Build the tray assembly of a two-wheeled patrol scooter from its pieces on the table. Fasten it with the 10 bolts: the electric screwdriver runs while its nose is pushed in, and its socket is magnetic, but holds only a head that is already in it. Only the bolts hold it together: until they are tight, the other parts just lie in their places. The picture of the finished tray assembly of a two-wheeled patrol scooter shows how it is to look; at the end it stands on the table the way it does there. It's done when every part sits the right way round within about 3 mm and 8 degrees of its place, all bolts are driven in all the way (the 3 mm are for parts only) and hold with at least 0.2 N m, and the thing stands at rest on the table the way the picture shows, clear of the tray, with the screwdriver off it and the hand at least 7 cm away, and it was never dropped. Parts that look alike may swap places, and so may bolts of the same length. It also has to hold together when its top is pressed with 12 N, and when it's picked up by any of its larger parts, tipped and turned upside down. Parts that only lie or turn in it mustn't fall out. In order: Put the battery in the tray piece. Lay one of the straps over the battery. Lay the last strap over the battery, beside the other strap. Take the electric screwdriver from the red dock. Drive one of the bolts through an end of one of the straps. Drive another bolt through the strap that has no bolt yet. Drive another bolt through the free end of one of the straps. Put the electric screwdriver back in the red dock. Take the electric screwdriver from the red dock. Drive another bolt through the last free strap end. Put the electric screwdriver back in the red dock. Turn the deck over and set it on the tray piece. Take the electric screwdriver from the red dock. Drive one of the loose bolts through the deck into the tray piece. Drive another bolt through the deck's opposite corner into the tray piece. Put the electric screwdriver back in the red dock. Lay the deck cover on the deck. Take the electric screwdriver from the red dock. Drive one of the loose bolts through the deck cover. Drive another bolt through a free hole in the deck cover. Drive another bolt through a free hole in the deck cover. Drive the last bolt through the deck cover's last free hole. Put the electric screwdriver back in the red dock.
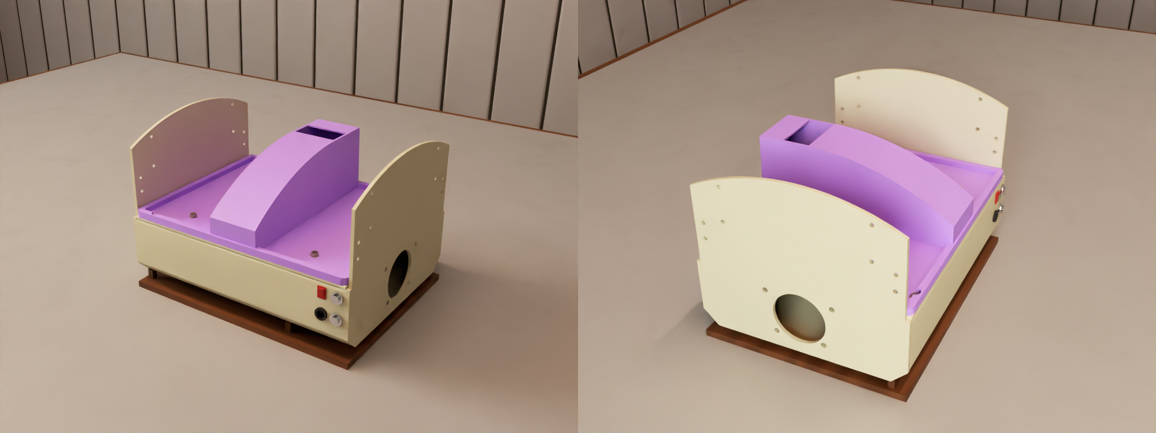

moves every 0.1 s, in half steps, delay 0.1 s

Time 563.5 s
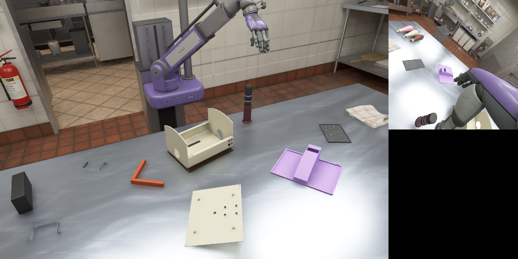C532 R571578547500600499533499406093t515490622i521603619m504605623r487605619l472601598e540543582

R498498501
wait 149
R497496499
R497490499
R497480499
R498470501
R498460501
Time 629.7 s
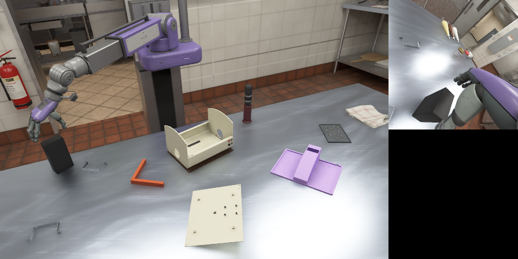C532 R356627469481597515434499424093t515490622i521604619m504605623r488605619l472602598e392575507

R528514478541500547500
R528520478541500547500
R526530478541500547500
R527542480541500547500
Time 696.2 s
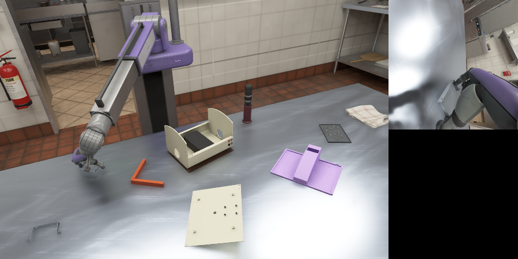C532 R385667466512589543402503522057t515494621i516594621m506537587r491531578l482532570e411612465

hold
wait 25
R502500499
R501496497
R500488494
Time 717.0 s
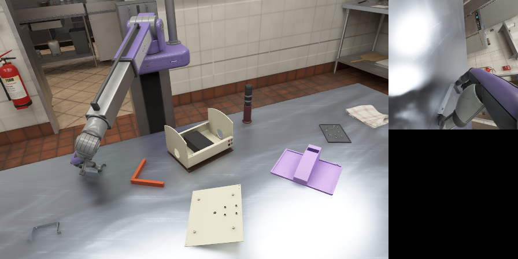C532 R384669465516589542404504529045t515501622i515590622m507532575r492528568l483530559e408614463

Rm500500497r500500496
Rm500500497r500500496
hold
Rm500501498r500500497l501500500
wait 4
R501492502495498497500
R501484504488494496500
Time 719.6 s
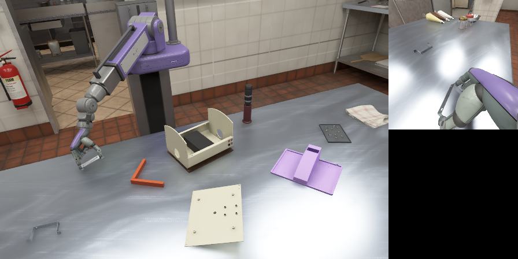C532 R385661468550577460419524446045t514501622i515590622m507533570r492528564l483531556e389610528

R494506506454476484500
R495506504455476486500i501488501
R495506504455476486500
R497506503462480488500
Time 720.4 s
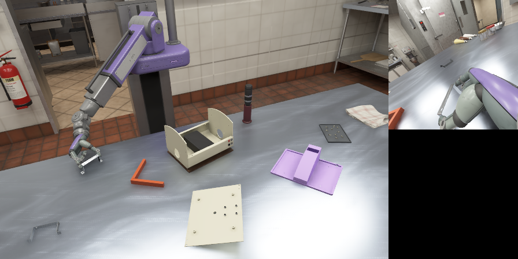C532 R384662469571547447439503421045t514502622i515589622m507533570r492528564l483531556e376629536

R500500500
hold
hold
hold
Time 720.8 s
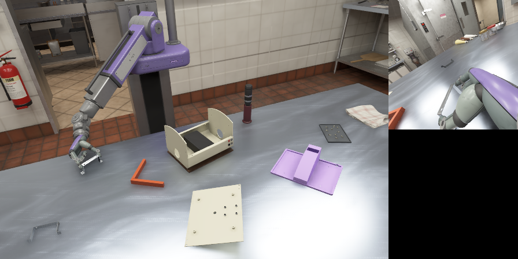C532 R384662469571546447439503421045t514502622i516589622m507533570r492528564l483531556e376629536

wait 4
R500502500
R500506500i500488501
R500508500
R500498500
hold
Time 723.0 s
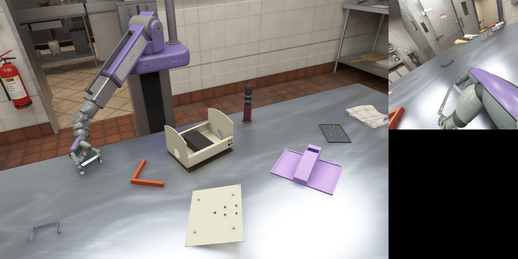C532 R384662469571546447439503421047t514501622i515593622m507533570r492528565l483531556e376629536

Rt500499500l501500500
Rt500495500i500504499m500500501r500500501l500500501
Rt500493500i500507498m500501508r500501506l500500506
Rm500501511l499500510
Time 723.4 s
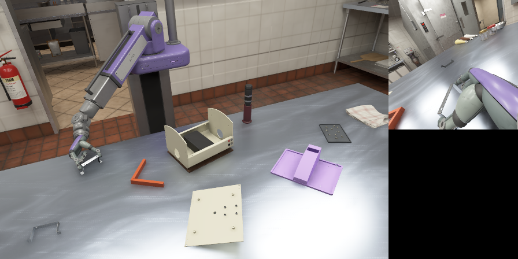C532 R384662469571546447439503421054t514496622i515597621m507533572r492528567l483531557e376629536

Rt501498500m499502511r500500506l500500506
Rm499503508r499502507l500501508
Rm499502506l500501506
Rr499502504l500501506
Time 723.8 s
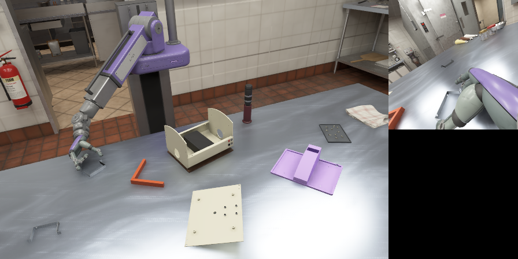C532 R384662469571546447439503421059t515494622i515600620m506536585r491530576l482531567e376629536

Rm500501502r500501502l500501502
Rl500501502
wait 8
R503500501503500501500
R503498501504500507500
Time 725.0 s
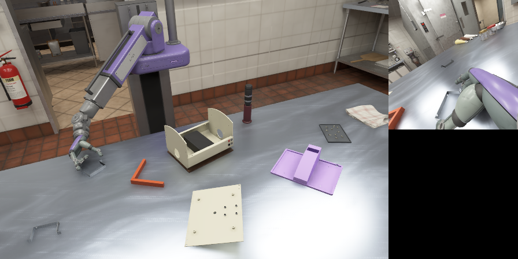C532 R384663469571546447439503421059t515494622i515600620m506536587r491531578l482532570e376629536

R503498501511500515500
R504498501518500523500
R506498500523502530500
R508496497527502535500
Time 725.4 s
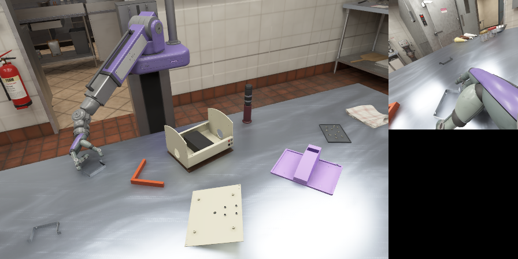C532 R384663469563561453438503421059t515494622i515600620m506536587r491531578l482532570e379623534

R508494497531500540500
R507494496531500542500
R507494496531502542500
R507496496531502542500
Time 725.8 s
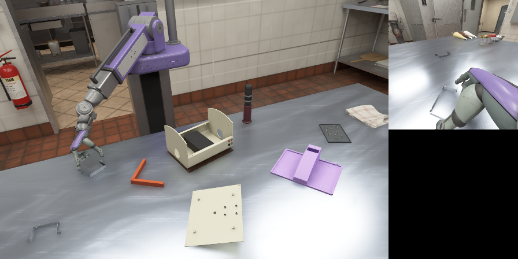C532 R385663469546582466437503422059t515494622i515600620m506536587r491531578l482532570e386614530

R507496496531500542500
R507496496531500542500
R507496496531500540500
R507500496527500537500
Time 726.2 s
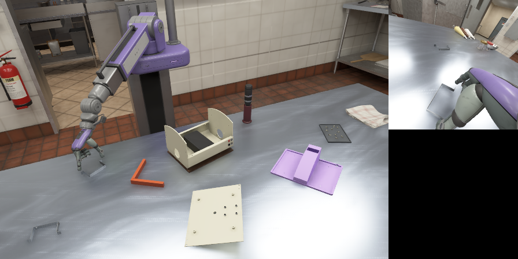C532 R386663468517598487436501423059t515494622i515600620m506536587r491531578l482532570e399606521

R505500496523500530500
R504500499516500522500
R502500499511500515500
hold
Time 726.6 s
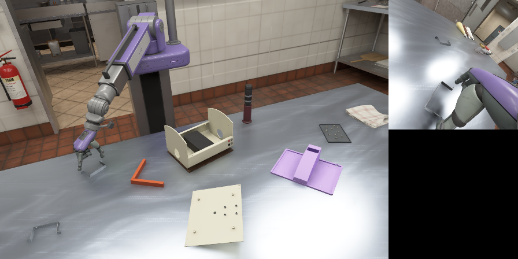C532 R386663468502600498436500423059t515494622i515600620m506536587r491531578l482532570e405604516

hold
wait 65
R500496500501500502500
R504490499503502503500
R510488492510502509500
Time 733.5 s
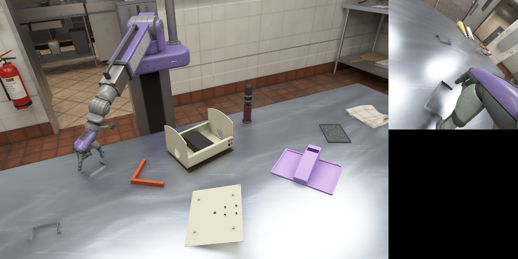C532 R386663468499600501436500423059t515494622i515600620m506536587r491531578l482532570e407604514

R518486485517500520500
R528488476527500531500
R536490469536500538500
R541494465539502542500
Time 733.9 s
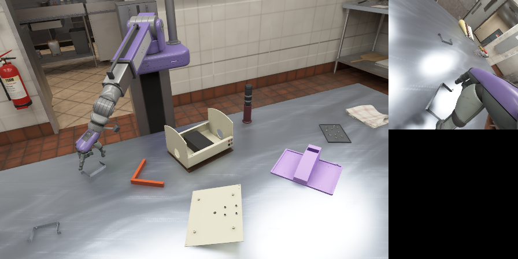C532 R390661465484598514436501423059t515494622i515600620m506536587r491531578l482532570e418603502

R539498466537502540500
R531500475528502533500
R521500482520500523500
R512500492513500513500
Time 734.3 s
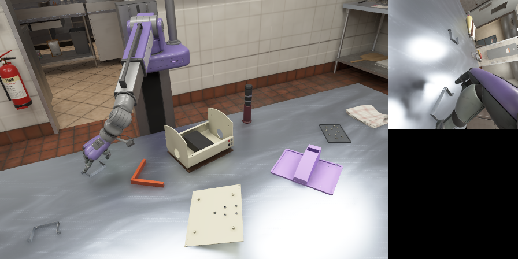C532 R396660460462585536434502425059t515494622i515600620m506536587r491531578l482532570e432607488

R503500497506500506500
hold
hold
hold
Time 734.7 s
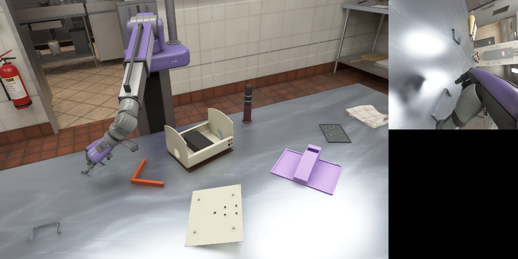C532 R397660459458582539434503425059t515494622i515600620m506536587r491531578l482532570e433608486

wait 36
R497504505
R492510509
R486516513
R482522517
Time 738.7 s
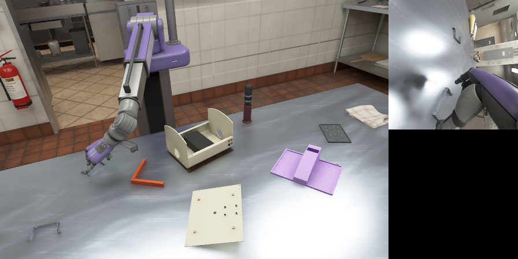C532 R395662460458582539434503425059t515494622i515600620m506536587r491531578l482532570e432610487

R483524518
R486522515
R491516511
R494508506
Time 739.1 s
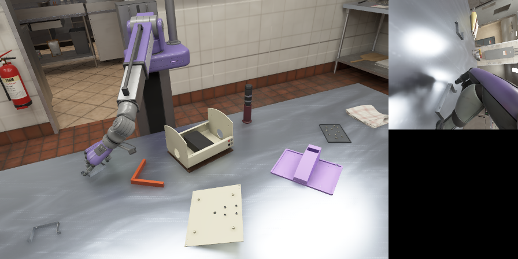C532 R392667463458582539434503425059t515494622i515600620m506536587r491531578l482532570e430614490

hold
R498500501
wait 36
R501502502
R501504502
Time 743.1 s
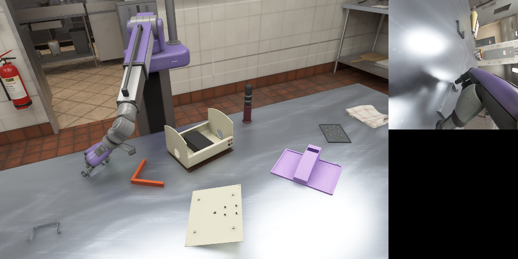C532 R392668463458582539434503425059t515494622i515600620m506536587r491531578l482532570e429614490

R500506500
R500506500
R500506500
R499506503
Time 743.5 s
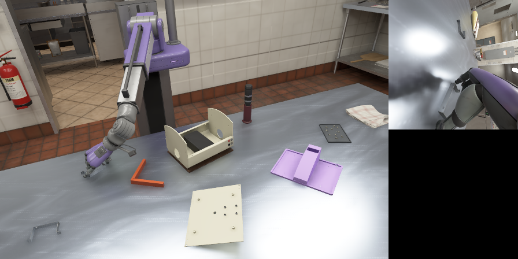C532 R392669463458582539434503425059t515494622i515600620m506536587r491531578l482532570e430616490

R499504503
R499504503
R500498500
Rt501500500
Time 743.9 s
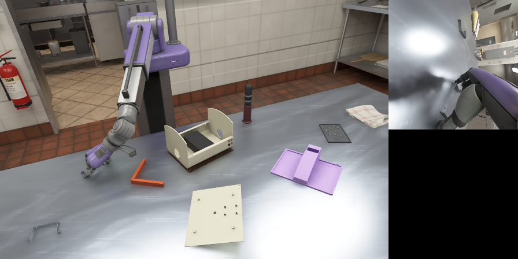C532 R392670463458582540434503425059t514494622i515600620m506536587r491531578l482532570e429616490

hold
R499498503
hold
hold
hold
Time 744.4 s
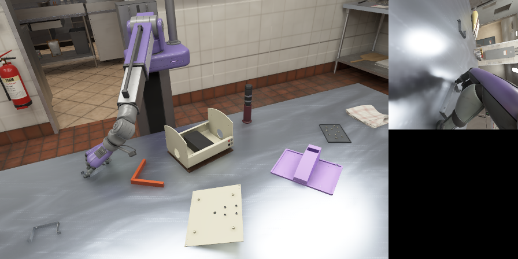C532 R392669463458582539434503425059t515494622i515600620m506536587r491531578l482532570e429616490

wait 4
R501496502t500502500i500498501
Rt500506500i500495501
Rt500509500i500492502
R498498501t500510500i500491502
Rt500505500
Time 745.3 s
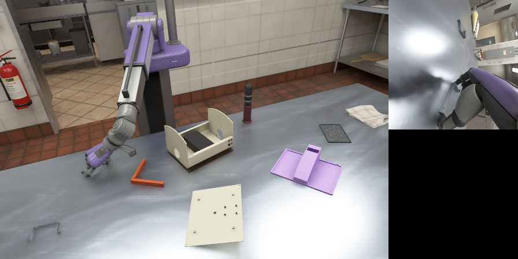C532 R392669463458582539434503425048t515502622i515593621m506536587r491531578l482532570e430616490

Rt500501500i500502500
Rt500506501i500498501m500499498r500499498l500500499
Rt500511500i501492501m500498496r500499496l501499496
Rt500512500i501489502m500498496l502499496
Rt501513500i501488502m501498496r500499496l502500496
Rm501498496r500499496l501500496
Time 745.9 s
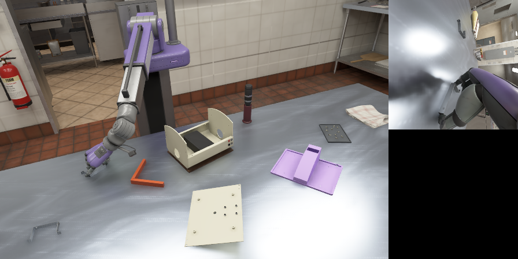C532 R392669463458582539434503425045t515504622i515593621m506535583r491531575l483531566e429616490

Rm500499496r500499496l501499496
Rm500499496r500499496l501499496
Rm500499496r500499496l501500496
Rm500499496r500499496l500500497
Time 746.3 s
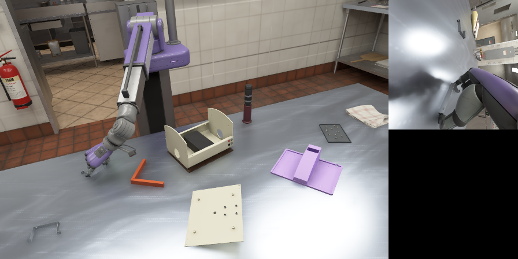C532 R392669463458582539434502425045t515503622i515592622m507533578r492529571l484531561e429616490

Rm500499496r500499496l500500497
Ri500490501m500499496r500500496
Rm500500496r500500496
hold
Rm500501498r500500497
R501492502499500496500
R499482503496500493500m500500499
